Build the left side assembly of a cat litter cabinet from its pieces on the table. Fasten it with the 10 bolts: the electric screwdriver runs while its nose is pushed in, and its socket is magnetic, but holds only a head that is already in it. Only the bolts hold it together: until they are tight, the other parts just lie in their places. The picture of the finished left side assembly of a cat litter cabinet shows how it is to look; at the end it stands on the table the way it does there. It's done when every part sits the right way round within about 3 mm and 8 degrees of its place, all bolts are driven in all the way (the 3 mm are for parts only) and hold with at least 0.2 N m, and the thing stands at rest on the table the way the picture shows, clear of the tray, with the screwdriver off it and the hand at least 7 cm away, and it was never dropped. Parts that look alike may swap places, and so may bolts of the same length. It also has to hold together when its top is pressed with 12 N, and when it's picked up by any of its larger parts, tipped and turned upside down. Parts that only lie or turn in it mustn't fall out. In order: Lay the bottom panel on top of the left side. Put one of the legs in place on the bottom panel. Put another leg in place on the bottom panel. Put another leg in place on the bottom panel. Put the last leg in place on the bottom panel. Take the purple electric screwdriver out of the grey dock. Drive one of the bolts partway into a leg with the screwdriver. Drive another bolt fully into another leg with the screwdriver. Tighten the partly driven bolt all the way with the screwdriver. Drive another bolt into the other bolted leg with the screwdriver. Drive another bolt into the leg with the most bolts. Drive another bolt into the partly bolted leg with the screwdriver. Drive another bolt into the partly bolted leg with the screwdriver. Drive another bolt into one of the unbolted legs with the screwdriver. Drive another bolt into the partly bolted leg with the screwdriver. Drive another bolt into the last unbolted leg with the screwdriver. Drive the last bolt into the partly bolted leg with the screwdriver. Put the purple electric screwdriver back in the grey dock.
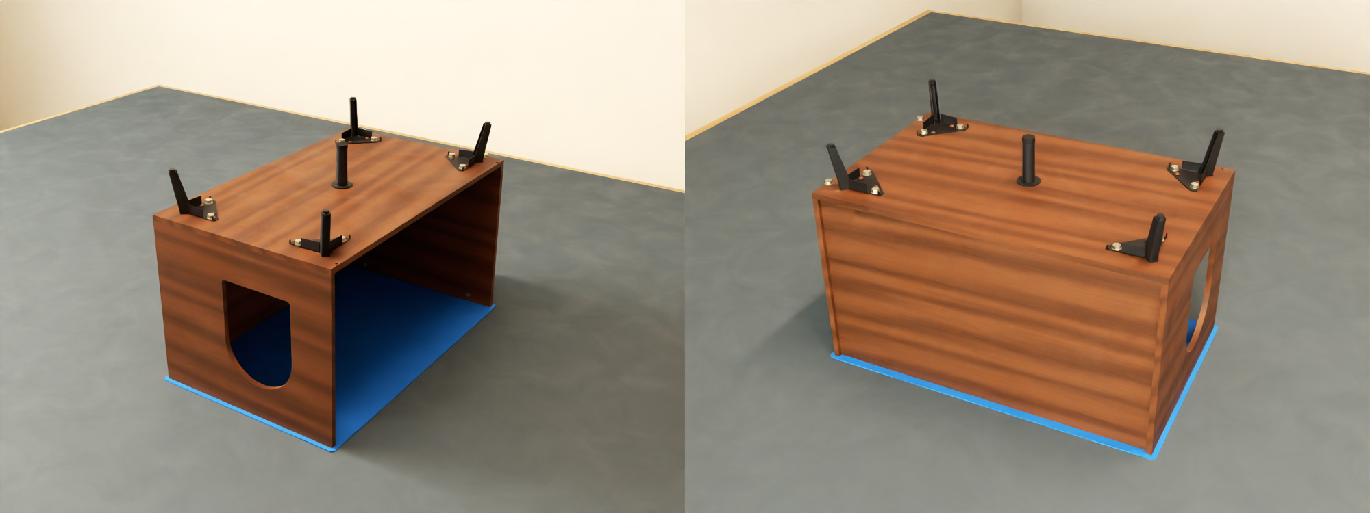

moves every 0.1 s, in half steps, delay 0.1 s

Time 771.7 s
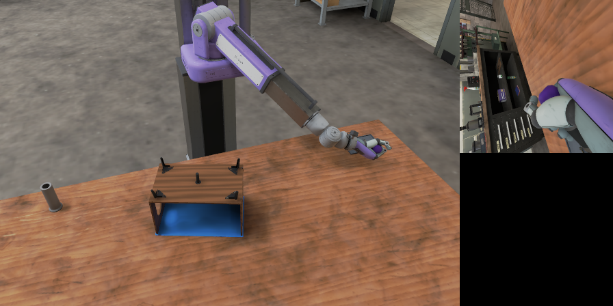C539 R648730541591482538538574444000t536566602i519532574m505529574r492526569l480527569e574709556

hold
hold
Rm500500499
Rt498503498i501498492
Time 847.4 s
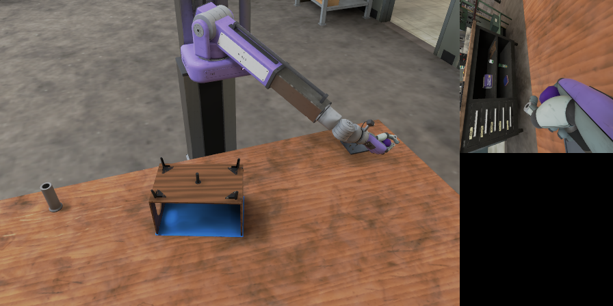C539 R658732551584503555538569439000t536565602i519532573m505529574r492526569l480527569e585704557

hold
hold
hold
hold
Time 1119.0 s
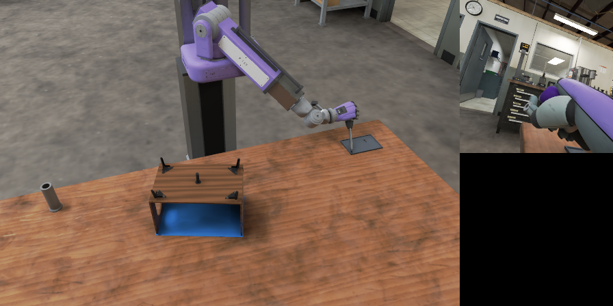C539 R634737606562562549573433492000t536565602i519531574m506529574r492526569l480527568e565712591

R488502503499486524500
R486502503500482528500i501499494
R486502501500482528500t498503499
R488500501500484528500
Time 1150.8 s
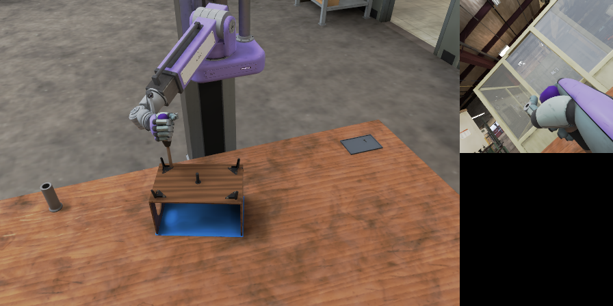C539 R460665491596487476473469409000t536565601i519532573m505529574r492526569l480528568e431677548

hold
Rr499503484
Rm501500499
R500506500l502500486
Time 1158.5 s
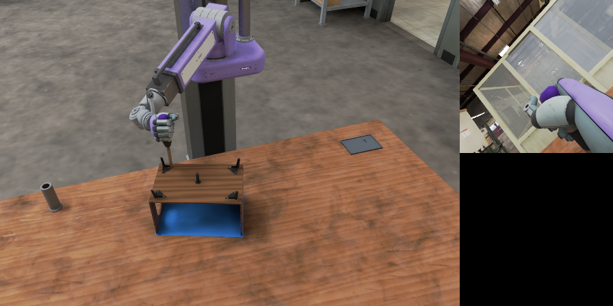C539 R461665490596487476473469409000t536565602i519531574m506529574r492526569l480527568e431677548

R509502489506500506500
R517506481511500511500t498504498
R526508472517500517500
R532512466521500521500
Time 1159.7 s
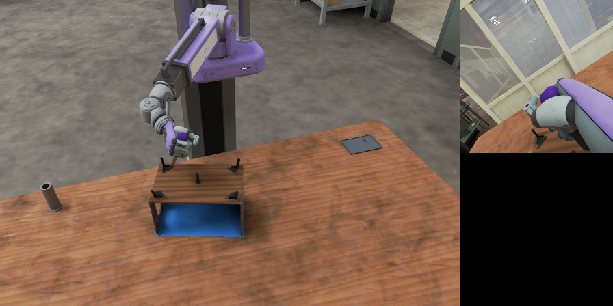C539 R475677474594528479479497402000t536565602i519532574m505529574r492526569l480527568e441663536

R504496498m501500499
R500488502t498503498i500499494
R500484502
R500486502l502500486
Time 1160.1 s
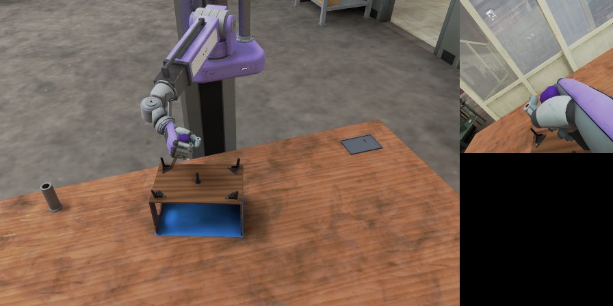C539 R476676473593531480479499402000t536566602i519532574m506529574r492526569l480527568e443661535

hold
Rt498502499
Ri501498494
hold
hold
Rr499503484
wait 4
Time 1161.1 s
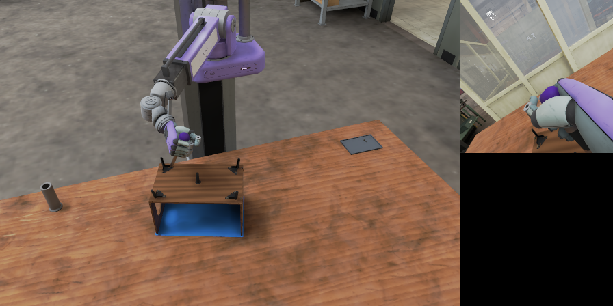C539 R476675473593530480479498402000t536565602i519532574m506529574r492526569l480527568e443661535

hold
Rm499499499
hold
Ri501499493r500503484l503501485
Rm500500499
hold
Rt498503498
hold
Rm501500499
hold
Ri501500494
Rt498503499
hold
hold
Rm500501498
hold
hold
hold
Ri502499493
Rl502500485
Rm500500499
hold
hold
Ri501499493
Rm499499499r500503484
hold
hold
hold
hold
Rm501500499
Rl503501485
hold
hold
Ri500499493
Rm500500498
hold
hold
Rt499503498
hold
hold
hold
Ri501498493l502500485
Rm500501499
hold
hold
hold
hold
Ri501499494
hold
Rm499500499
Rl503501485
Rt498503499
Rm500499498
hold
hold
hold
Rm501500499
Ri501500494
Rt498504498
hold
hold
Rl502500485
hold
hold
hold
hold
Ri501499494
hold
Rm499500499
Rl503500485
hold
hold
Rt497503498
hold
hold
Rm501500499
Ri501498493
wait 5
Rt498502499
hold
hold
hold
hold
Rt499503499
Rm499500499
hold
Ri501499494
Rt498503498r499503485
hold
hold
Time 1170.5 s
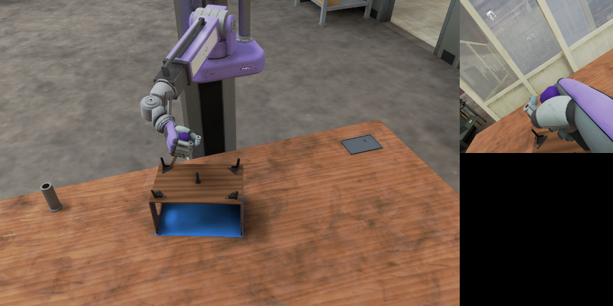C539 R476675473593530480479498402000t536565602i519532574m505529574r492526569l480527568e443661535

Rm501500499
Rt498503498
hold
hold
hold
Rr500503484
Ri501500494
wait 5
Rt498503499
hold
hold
Rm499501499
hold
hold
Ri501499493
Rm500500498
hold
hold
R500492502m501499499
R500480502
R506474504l503501485
R514478507502496500500
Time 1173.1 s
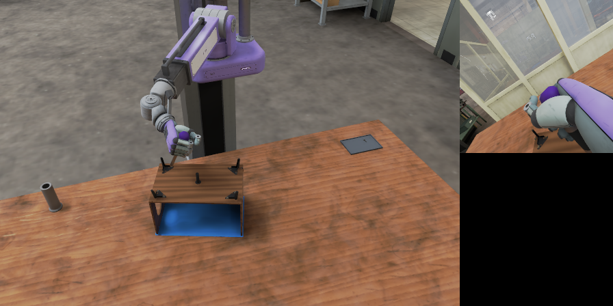C539 R476673473593530480479498402000t536565602i519532574m506529574r492526569l480527568e443659535

R527486515502492498500
R539494522502486496500r500503484
R554502531502482496500
R564506538502478494500
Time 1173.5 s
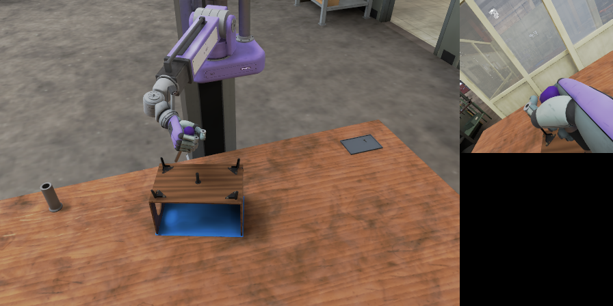C539 R483671477595528487486500401000t536565602i519532574m506529574r492526569l480527568e447658535

R575508548502474494500
R579510554502472494500m500500498
R583512557504472492500
R583512559504470492500
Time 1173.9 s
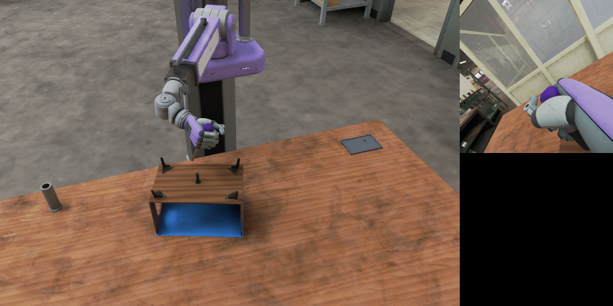C539 R499673487597523504504501400000t536565602i519532574m506529574r492526569l480527568e456662538

R581510560502470492500l502500486
R580508562502470492500
R580508562502470492500
R582508562502470492500
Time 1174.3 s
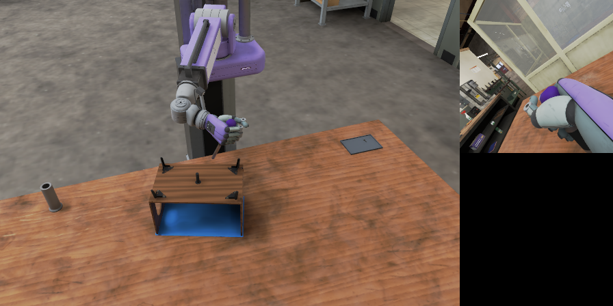C539 R516676500596516524524502403000t536565602i519532574m506529574r492526569l480527568e466667540

R581508560502472492500
R583510559502472494500i501498493m499500499
R585512559500472494500
R589514559500474494500
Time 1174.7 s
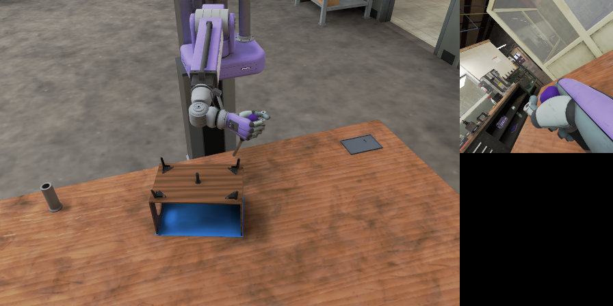C539 R533678513590510542542501409000t536565602i519531573m505529574r492526569l480527568e478671542

R592514561502474494500
R590514561502474494500
R590512563500474494500
R590514563500476494500m501500499
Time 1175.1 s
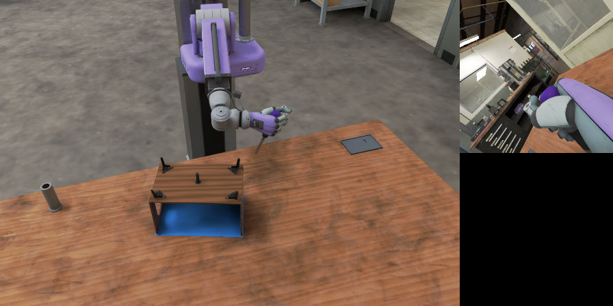C539 R552681526581504558558498419000t536565602i519531573m505529574r492526569l480527568e493676544

R590514563502476494500l503501485
R588516563502476492500
R586514563500476492500
R586512565500476492500i500499494
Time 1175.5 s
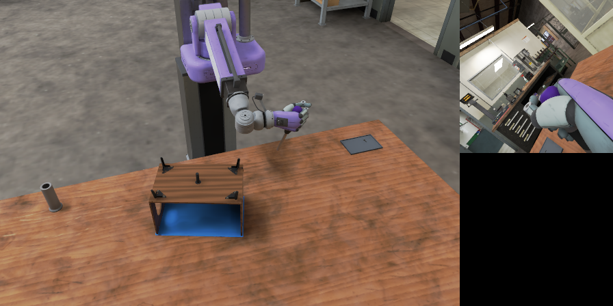C539 R570684539570499571571495430000t536565602i519531573m506529574r492526569l480527568e510682546

R586512565502476492500
R588514565501474490500
R590514563499474490500
R587516559499474490500
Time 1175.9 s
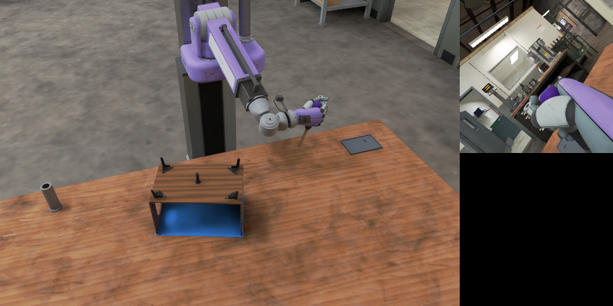C539 R588687553556493583582490444000t536565602i519531573m506529574r492526569l480527568e529688549

R587516555499474490500i501499494
R587516553499474490500l502500485
R589516553499474490500
R589514557499472490500i501500494
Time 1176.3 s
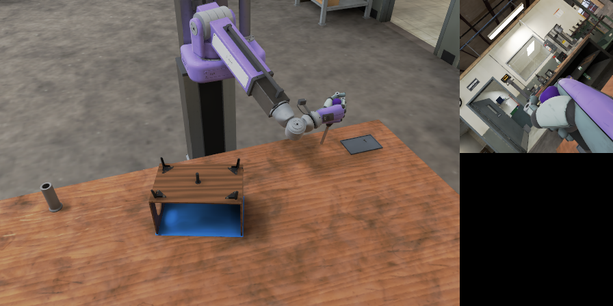C539 R606690565538489592590483460000t536565602i519531573m506529574r492526569l480527568e551695549

R589512559498472492500
R592512561498474492500
R587514559499476490500
R581514558499476490500
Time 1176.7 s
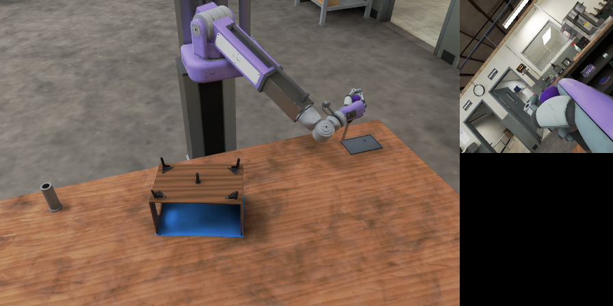C539 R624693577518487597595477479000t536565602i519532574m506529574r492526569l480527568e575701552

R571514554500478492500l503501485
R559514547500482494500
R546516537498488496500m499500499
R529520524498492498500
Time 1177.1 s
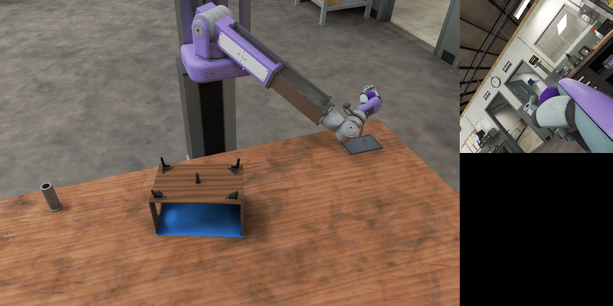C539 R637697588503486599595471493000t536565602i519532574m506529574r492526569l480527568e593706555

R515520513498496498500i502499494
R504518504
R500512502
R498504502
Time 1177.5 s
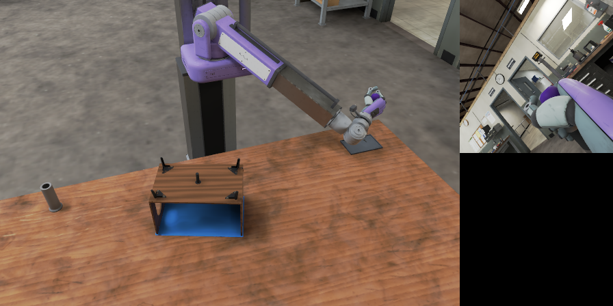C539 R640702590500486599595470496000t536565602i519532574m505529574r492526569l480527568e596710556

Rm501500499
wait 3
Ri501499493l502500485
R498498500498500498500
hold
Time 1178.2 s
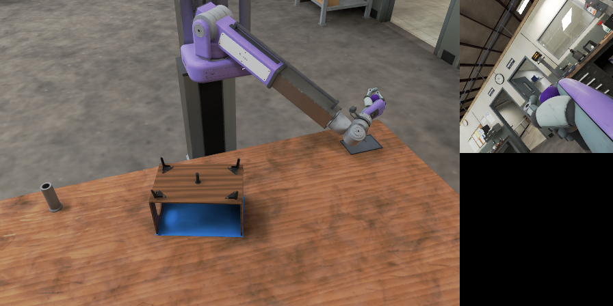C539 R640702590500486599595470496000t536565602i519532574m506529574r492526569l480527568e596710556

hold
hold
hold
Ri500499494
Rl503501485
hold
hold
Rr499503484
hold
hold
Rm499500499
hold
Rr500503484
Ri501498493
Rl502500485
hold
Rm501500499
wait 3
R496498500i502499494l503501485
R496500498
R496502496
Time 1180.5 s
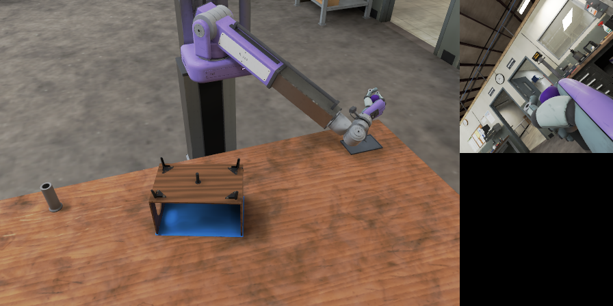C539 R640702590500487599595469496000t536565602i519531573m506529574r492526569l480527568e596711556

hold
R496500500
hold
hold
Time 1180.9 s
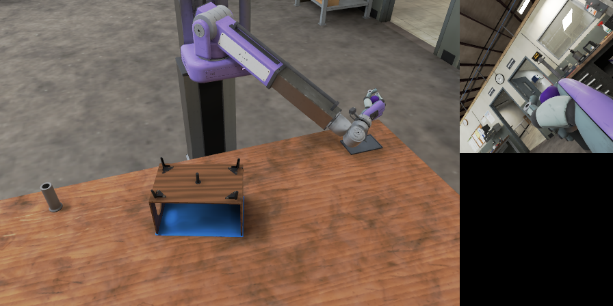C539 R640703590500487599595469496000t536565602i519531574m506529574r492526569l480527568e596711555

Ri501500494
R498498500
Rt498502499
hold
Rr500503484
R498498502
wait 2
R498498500i500499493m499500499
hold
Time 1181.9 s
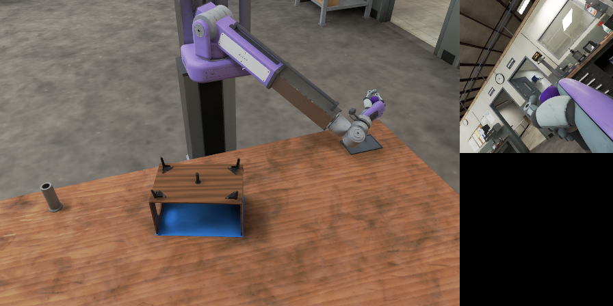C539 R640704590500487599595469496000t536565602i519532573m505529574r492526569l480527568e596712555

hold
hold
Rl502500485
hold
Rm501500499
Ri501499494
hold
hold
Rt498503499l503500485
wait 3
R496496500
R496498500
R496498500t498503498
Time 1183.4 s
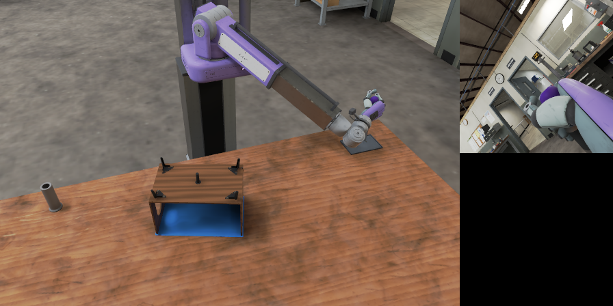C539 R640704590500487599595469496000t536565602i519532573m506529574r492526569l480527568e595712555

R496498500498504500500
R494498496498508500500
R493498490500514500500
R491498486500520500500i502499494
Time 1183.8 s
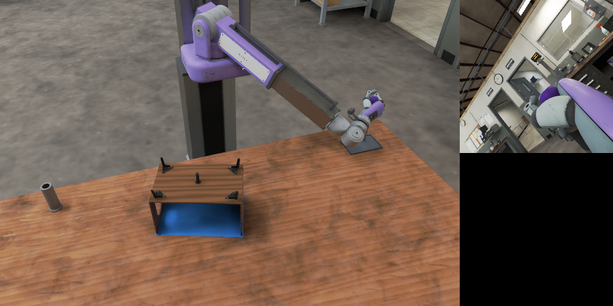C539 R640704589504487599595469492000t536565602i519532573m506529574r492526569l480527568e593711556

R491500486500522500500
R491498486498522500500m499500499
R491498486500520500500t499503498
R491498486500520500500i501499494
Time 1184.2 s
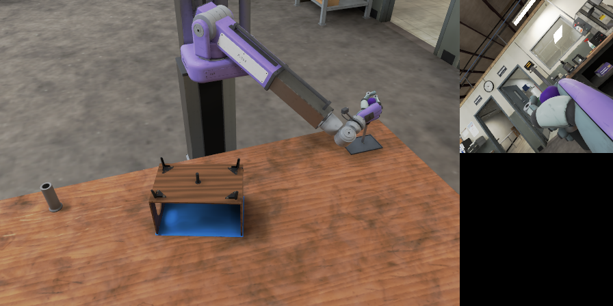C539 R639704586519488597592469478000t536565602i519531574m505529574r492526569l480527568e586711558

R491498484500522500500
R491498482500522500500
R491498482500522502500
R491498484500522502500m501500499
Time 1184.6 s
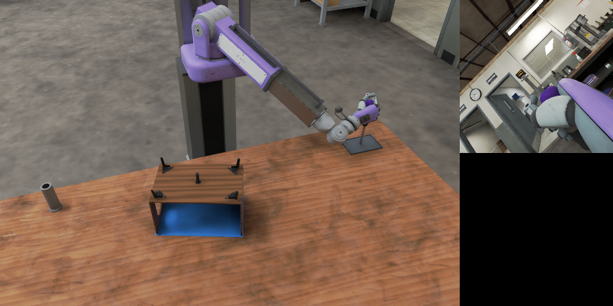C539 R638704582533487594588469465000t537565601i519531573m505529574r492526569l480527568e579711560

R489498485500522500500
R489498485500522500500i500499494r499503484
R491498482500522500500
R491498482500522500500
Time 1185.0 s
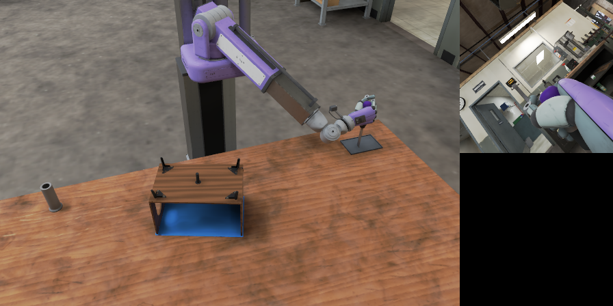C539 R637704579547487587582469451000t537565601i519531573m506529574r492526569l480527568e574710563

R491498482500522500500
R489498483500522500500
R489498483500522500500t498502499
R489498483500522500500
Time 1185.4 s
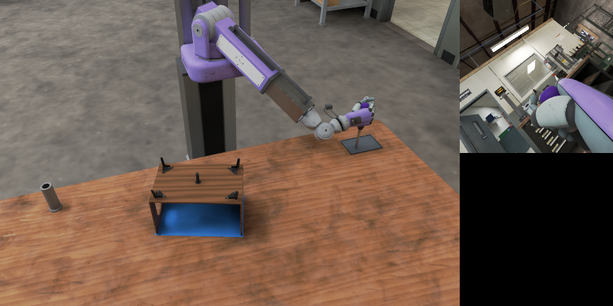C539 R636704575560487579573469439000t537566601i519531573m506529574r491526569l480527568e569710566

R489498483500522500500
R491498480500522500500r500503484
R491498482500520500500
R491498484500518500500
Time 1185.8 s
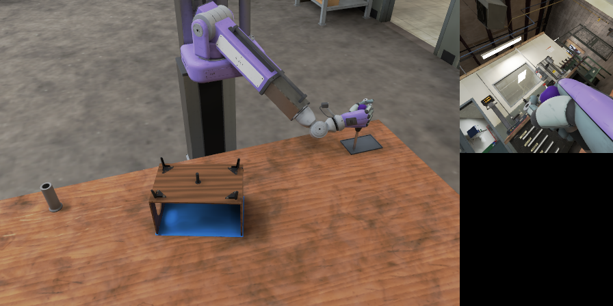C539 R635704570572487569563469429000t536565601i519531573m506529574r492526569l480527568e565710570

R491498486500516500500t498503499
R493498490500510500500m499500500
hold
hold
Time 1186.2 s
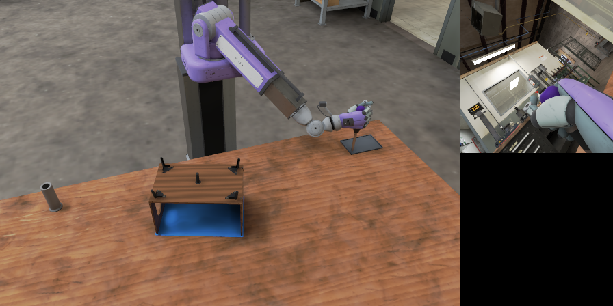C539 R634704567578487562556469423000t536565602i519531573m505529574r492526569l480527568e563710571

Ri501499494
hold
Rt497503499
Rm501501499
hold
hold
Rt498503498m500500499
hold
hold
hold
hold
Rm500499499
Rl503501485
hold
hold
hold
hold
Rt499503498
hold
Rl502500486
hold
Rm500500499
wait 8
R496488500498502502500
R496478502498500502500t498502499
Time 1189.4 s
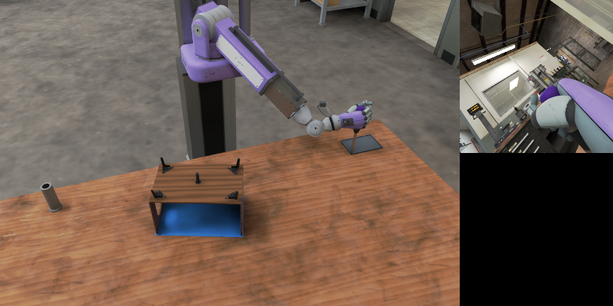C539 R634704567578487562556469423000t536565601i519531573m506529574r492526569l480527568e563709572

R501478510496498504500
R505486518492494506500l503501485
R510500528489492511500i502499494
R512512535485488513500
